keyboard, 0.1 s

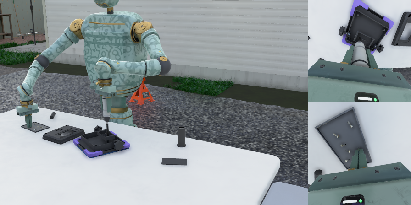R -726 727 1957, -1 100 2, -73 0 -68, 2. L -237 541 1682, 0 100 0, -70 0 72, 34. Base. Camera 742, 0 29 96, 100 1 0

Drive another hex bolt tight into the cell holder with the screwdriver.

R> r3 x2 L> x34
